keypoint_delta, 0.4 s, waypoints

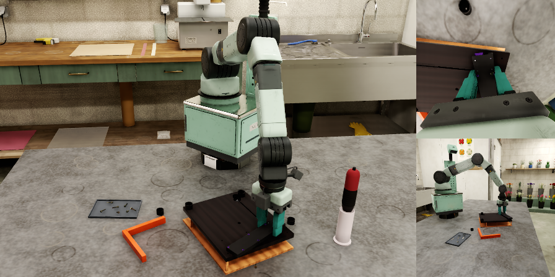R 165 648 887, 1 100 0, 71 -1 -71, 40. Camera 712, 0 40 92, 100 0 0

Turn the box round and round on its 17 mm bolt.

R502499501511499500485501504
